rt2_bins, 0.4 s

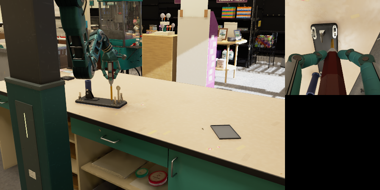R 442 133 178, 0 0 -100, -94 33 0, 25, tips 0 -22 152, 18 11 152, -17 10 152. Base. Camera -717 -969 543, 76 58 -28, 60 -80 -1

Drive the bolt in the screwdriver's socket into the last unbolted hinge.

0 121 124 124 128 128 128 237 128 128 128 128 128 128 128 128 128 128 128 128
